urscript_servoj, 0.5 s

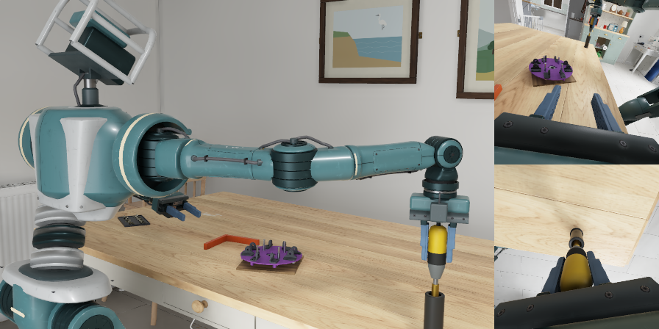R joints 89 79 -84 48 -94 94 -56, 372 -704 191, 0 0 -100, 41 -91 0, 36. L joints 46 55 -65 90 146 -56 85, 448 135 125, 0 -97 -26, -100 0 1, 54. Torso joints 365. Base. Camera -727 -1207 543, 72 68 -14, 68 -73 0
servoj([1.5603, 1.3803, -1.4710, 0.8305, -1.6329, 1.6366, -0.9715]) # right
rq_move(171) # right
servoj([0.7982, 0.9676, -1.1387, 1.5691, 2.5554, -0.9854, 1.4767]) # left
rq_move(130) # left
set_torso([0.365])
set_base([0.000, 0.000, 0.0000])

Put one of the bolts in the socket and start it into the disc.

servoj([1.7697, 1.3232, -1.3952, 0.7625, -1.8103, 1.8594, -1.0113]) # right
rq_move(255) # right
servoj([0.7969, 0.9694, -1.1380, 1.5696, 2.5562, -0.9864, 1.4754]) # left
